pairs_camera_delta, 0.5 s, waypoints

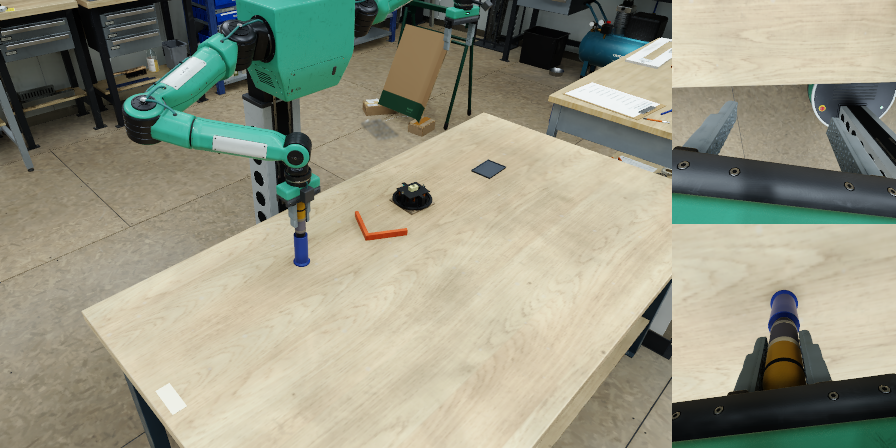R -97 -12 1400, 0 81 58, 73 -39 56, 31. L 422 -622 1803, -1 81 58, -85 30 -43, 92. Base. Camera 960, 0 -81 -59

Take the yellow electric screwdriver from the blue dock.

R: position x=+1 y=-19 z=-12 rotation rx=+0.1 ry=+0.2 rz=-0.3 grip=-10 | L: position x=+0 y=+0 z=+0 rotation rx=+0.0 ry=+0.0 rz=+0.0 | base forward=+0 left=+0 turn_left=+0.0
